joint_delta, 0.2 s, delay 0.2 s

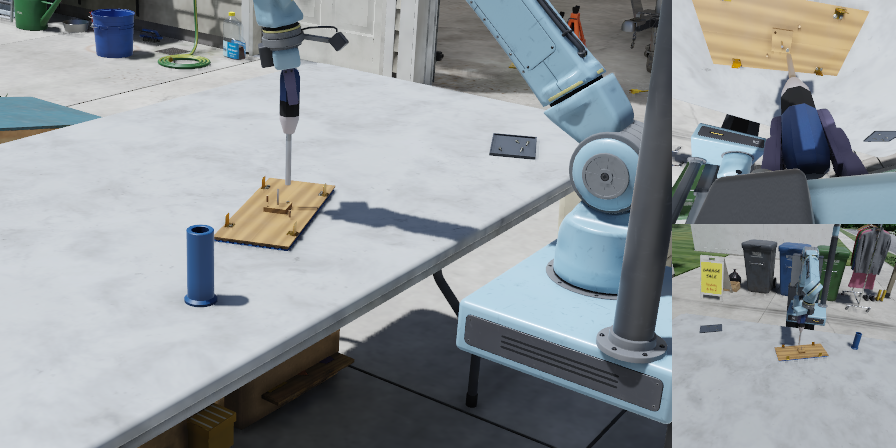R joints -6 38 2 77 -33 87 -58, 621 48 215, -13 -12 -98, 67 -74 0, 33. Torso joints 460. Base. Camera -467 1405 680, 55 -75 -37, -80 -60 4

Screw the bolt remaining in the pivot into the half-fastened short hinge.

R500501500504501492503467 B500500500
